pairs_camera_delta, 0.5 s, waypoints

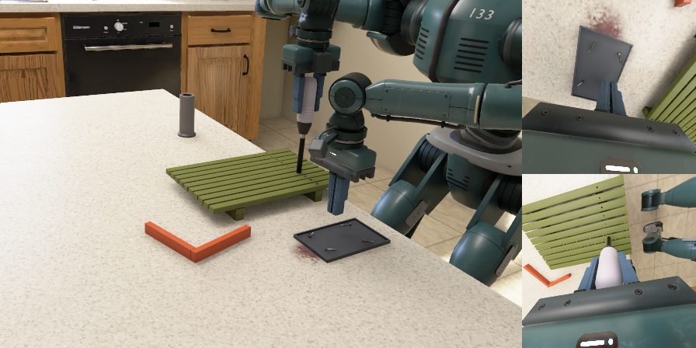R 91 -139 1119, -7 92 39, 83 -16 53, 33. L 134 58 989, -7 92 40, -61 -35 71, 2. Base. Camera 490, 7 -92 -39

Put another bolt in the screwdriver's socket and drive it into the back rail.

R: position x=+0 y=+4 z=+2 grip=-33 | L: position x=+0 y=+0 z=+0 grip=-1
